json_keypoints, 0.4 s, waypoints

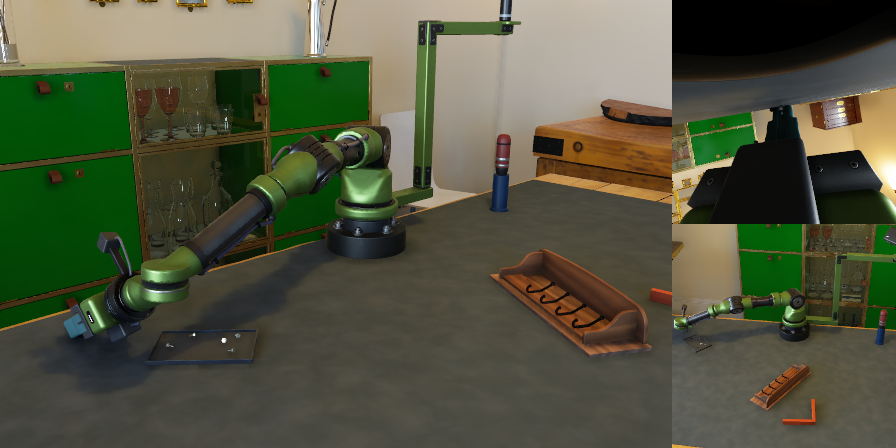R 5 -624 19, -82 -28 -50, 32 -95 0, 1. Camera 920 -933 443, -71 65 -29, 68 74 0
{"arm": {"points": [103.2, -590.7, 79.0, 1.4, -613.7, 18.8, 8.1, -633.7, 18.9]}}

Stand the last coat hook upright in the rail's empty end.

{"arm": {"points": [109.1, -582.5, 90.1, 7.5, -605.9, 29.9, 13.8, -624.9, 30.0]}}
